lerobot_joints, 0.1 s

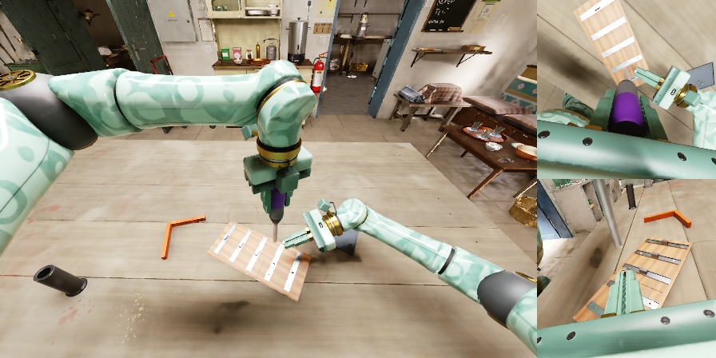R joints 49 38 -64 88 -74 71 -110, 419 -47 852, -26 91 -33, 96 27 0, 2. L joints 111 12 -90 102 -112 109 -100, 408 -9 1045, -1 -1 -100, 43 -90 0, 33. Torso joints 299. Base. Camera 165 2 1340, 73 2 -68, 2 -100 0
{"right_j1.pos": 48.9, "right_j2.pos": 38.1, "right_j3.pos": -64.0, "right_j4.pos": 88.0, "right_j5.pos": -74.0, "right_j6.pos": 71.0, "right_j7.pos": -109.7, "right_grip.pos": 2, "left_j1.pos": 111.3, "left_j2.pos": 12.5, "left_j3.pos": -89.9, "left_j4.pos": 102.2, "left_j5.pos": -112.5, "left_j6.pos": 109.4, "left_j7.pos": -99.9, "left_grip.pos": 30, "t1.pos": 299.3, "forward.pos": 0.0, "left.pos": 0.0, "turn_left.pos": 0.0}

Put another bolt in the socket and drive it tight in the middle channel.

{"right_j1.pos": 47.6, "right_j2.pos": 36.4, "right_j3.pos": -63.2, "right_j4.pos": 89.0, "right_j5.pos": -72.9, "right_j6.pos": 69.0, "right_j7.pos": -108.6, "right_grip.pos": 3, "left_j1.pos": 111.4, "left_j2.pos": 12.5, "left_j3.pos": -89.8, "left_j4.pos": 102.2, "left_j5.pos": -112.4, "left_j6.pos": 109.4, "left_j7.pos": -99.9, "left_grip.pos": 21, "t1.pos": 299.5, "forward.pos": 0.0, "left.pos": -0.1, "turn_left.pos": 0.0}
